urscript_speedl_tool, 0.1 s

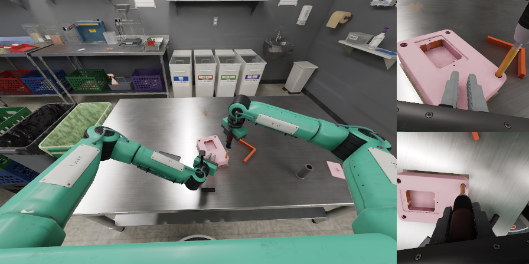R 154 508 426, -1 100 -1, 53 0 -85, 30. L 75 621 420, 43 40 81, 88 0 -47, 14. Base. Camera 707, 0 72 70, 100 0 0

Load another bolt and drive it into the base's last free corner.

speedl(in_tool([0.000, 0.006, 0.017, 0.00, 0.00, 0.00]), a=5) # right
rq_move(233) # right
speedl(in_tool([0.000, 0.000, 0.000, 0.00, 0.00, 0.00]), a=5) # left
rq_move(223) # left
set_base([0.000, 0.000, 0.00])
